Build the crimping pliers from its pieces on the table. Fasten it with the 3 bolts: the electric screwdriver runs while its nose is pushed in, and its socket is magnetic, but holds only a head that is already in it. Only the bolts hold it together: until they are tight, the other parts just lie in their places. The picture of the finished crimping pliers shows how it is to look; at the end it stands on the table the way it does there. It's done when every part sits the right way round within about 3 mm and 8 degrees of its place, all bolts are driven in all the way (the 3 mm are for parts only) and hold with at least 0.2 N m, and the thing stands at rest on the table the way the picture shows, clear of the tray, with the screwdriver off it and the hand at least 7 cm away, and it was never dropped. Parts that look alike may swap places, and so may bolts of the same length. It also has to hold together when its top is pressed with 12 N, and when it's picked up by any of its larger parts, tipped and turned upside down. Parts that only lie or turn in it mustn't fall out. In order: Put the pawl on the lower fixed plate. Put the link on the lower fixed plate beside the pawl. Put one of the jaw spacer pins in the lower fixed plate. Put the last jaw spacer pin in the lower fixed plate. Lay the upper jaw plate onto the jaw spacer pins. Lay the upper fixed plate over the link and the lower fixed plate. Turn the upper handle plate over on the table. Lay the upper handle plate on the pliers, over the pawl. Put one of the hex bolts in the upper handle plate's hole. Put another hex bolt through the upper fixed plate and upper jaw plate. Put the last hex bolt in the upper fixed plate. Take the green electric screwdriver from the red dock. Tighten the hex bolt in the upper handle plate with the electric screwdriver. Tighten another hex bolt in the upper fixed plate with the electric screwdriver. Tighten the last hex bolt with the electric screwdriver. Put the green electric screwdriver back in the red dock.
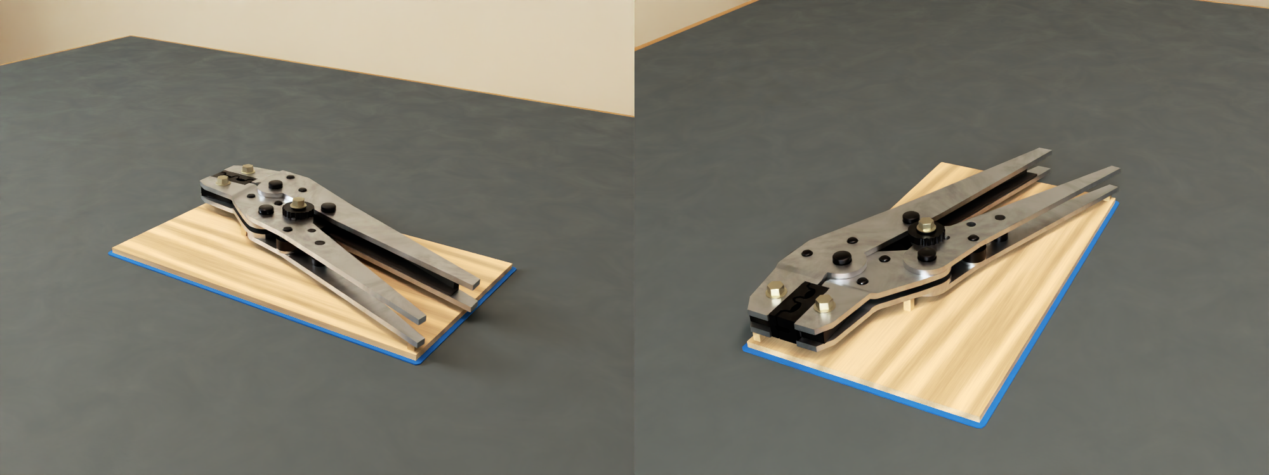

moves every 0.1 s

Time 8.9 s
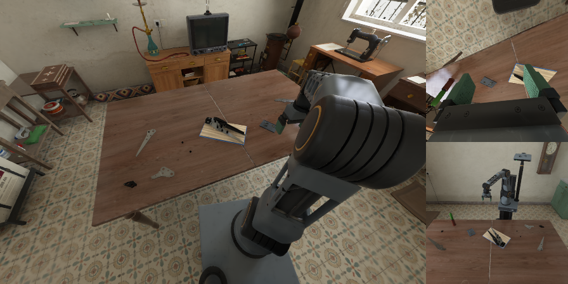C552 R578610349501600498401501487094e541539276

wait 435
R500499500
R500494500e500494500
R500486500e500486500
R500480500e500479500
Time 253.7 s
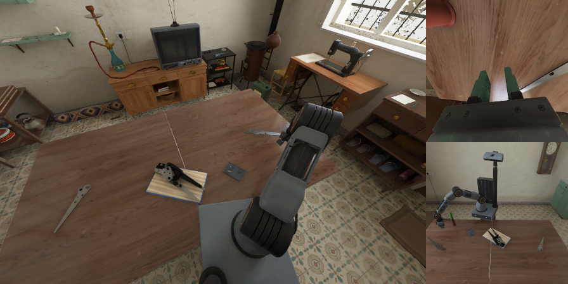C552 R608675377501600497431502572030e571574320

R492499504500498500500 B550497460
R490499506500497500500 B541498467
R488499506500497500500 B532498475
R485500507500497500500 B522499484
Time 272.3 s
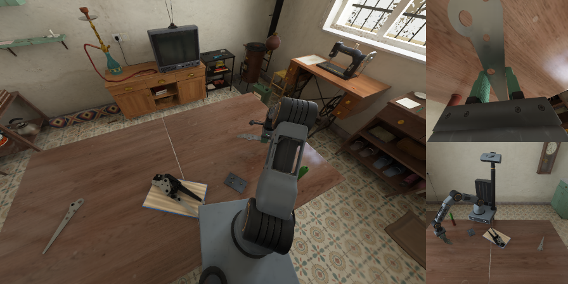C552 R578674388500600499528501596033e558572326

R485499503500497500500 B478499557
R485499503500497500500 B476499564
R485499503500497500500 B474498569
R486499503500497500500 B472498574
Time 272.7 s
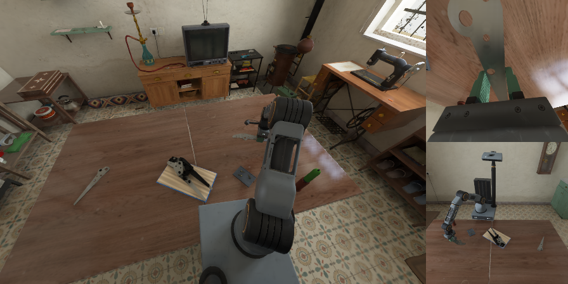C552 R573675389501600499524501597033e554572326

R487499502 B471498577
R490498502501498501500 B469498580
R492498502500498501500 B468498583
R492499501500498501500 B468497586
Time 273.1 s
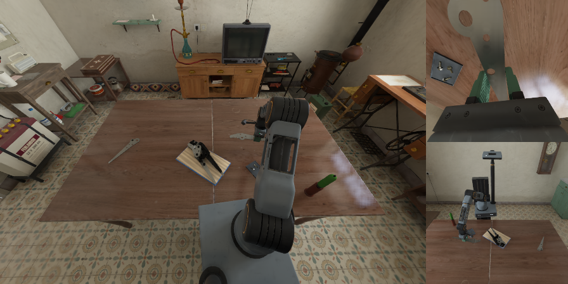C552 R568674391500600499521501598033e554572328

R492499501 B468497588
R494499502500499500500 B467497587
R499498500 B467497586
B468497585
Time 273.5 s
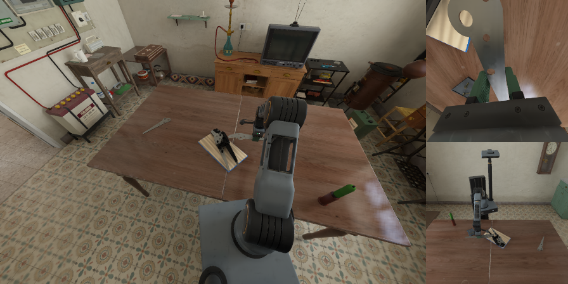C552 R566674391500600499519501598033e553572329

R502500500 B468497584
R503499499 B468497582
R505499499500501500500 B470497579
R506499499 B472498575
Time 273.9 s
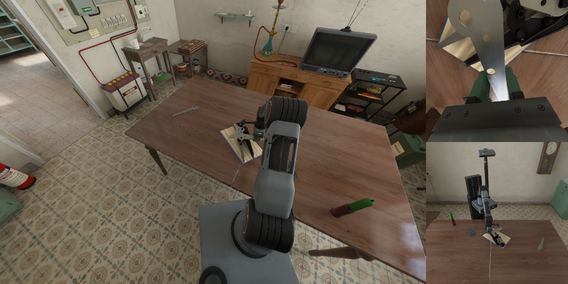C552 R568674391501600499520501598033e553572328

R508499499500502500500 B473498569
R511499498500502501500 B474498566
R510498498501502501500 B477498562
R511499498500502500500 B480498555
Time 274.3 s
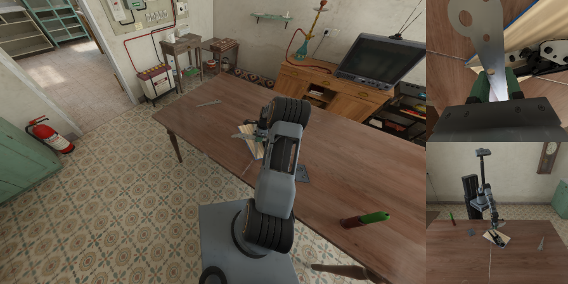C552 R572674390500600499523501597033e555572328

R514500497500503500500 B482499548
R515499496500503500500 B484499542
R515499496500503500500 B487499535
R515499497500503500500 B490499529
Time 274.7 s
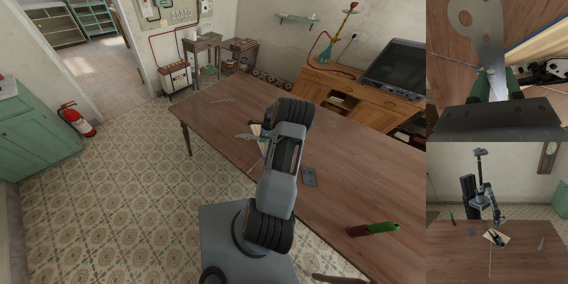C552 R577674389501600499526501596033e556572326

R516500496500503501500 B492499521
R517499495500503501500 B495499513
R518499494500504500500 B499499506
R517499495500504500500 B507499502
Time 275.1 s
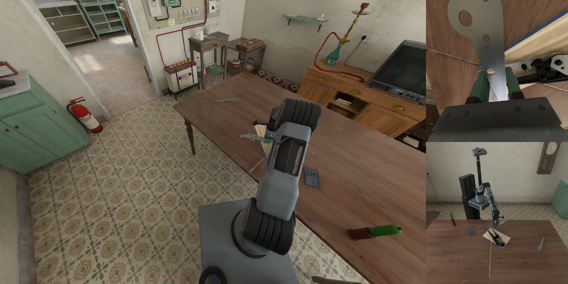C552 R585674386500600499532501595033e559572325

R513499496 B518499501
R507500499500501500500 B530499503
R501500501 B541500506
R496499502 B550500508
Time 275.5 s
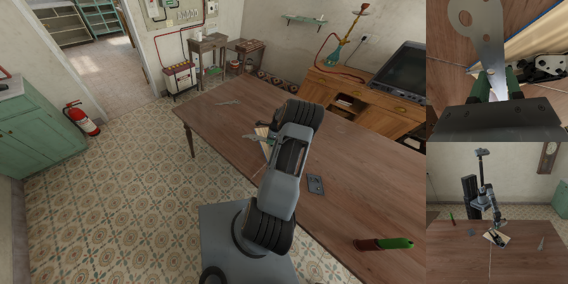C552 R587674386500600499534501594033e562573322

R495499502500499500500 B559500506
R499500501 B565500505
B567501505
B568501504
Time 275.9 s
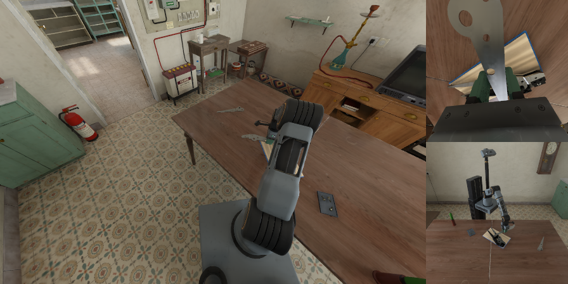C552 R587675386500600499533501594033e561573321

R500498499 B567501503
R501499499500501500500 B565501502
B558501502
R501499498 B550501501
